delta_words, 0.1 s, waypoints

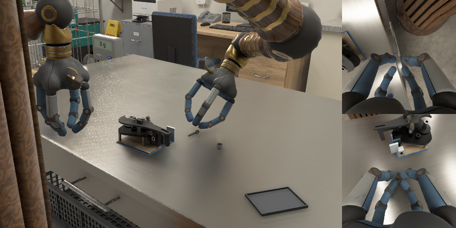R 84 443 1045, -53 76 -38, 3 46 88, 21, tips 0 -21 177, 19 0 177, 0 20 177, -19 0 177. L -264 380 858, 0 100 0, -18 0 -98, 29, tips 0 24 179, 24 0 179, 0 -24 179, -23 1 179. Base. Camera 488, 0 37 93, 100 -1 0

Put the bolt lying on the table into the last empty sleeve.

R right 0 open 6t500498502i503500502m500503502r496500502 L right 0 close 1t500500500i500500500m500500500r500500500 B500500500
